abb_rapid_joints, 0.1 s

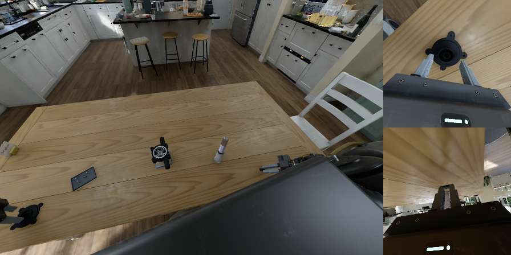R joints 18 89 -100 98 19 32 37, 221 -489 806, 37 64 -67, -87 50 -1, 13. L joints 77 64 -118 57 -52 16 36, 436 677 816, 0 0 -100, 80 60 0, 64. Torso joints 798. Base. Camera 121 -26 1487, 59 -22 -78, -35 -94 0
T_ROB_R: MoveAbsJ [17.9,89.1,-100.0,97.8,19.1,31.6,36.8], vmax, fine, tool0;
T_ROB_R: g_MoveTo 13.2;
T_ROB_L: MoveAbsJ [77.3,64.1,-118.4,56.9,-52.3,15.6,36.3], vmax, fine, tool0;
T_ROB_L: g_MoveTo 64.2;
Set_torso [797.5];
Set_base [0.0,0.0,0.0];

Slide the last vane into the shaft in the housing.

T_ROB_R: MoveAbsJ [21.8,92.8,-95.0,103.6,6.1,32.2,29.4], vmax, fine, tool0;
T_ROB_R: g_MoveTo 0.2;
T_ROB_L: MoveAbsJ [77.3,64.0,-118.4,56.9,-52.3,15.6,36.3], vmax, fine, tool0;
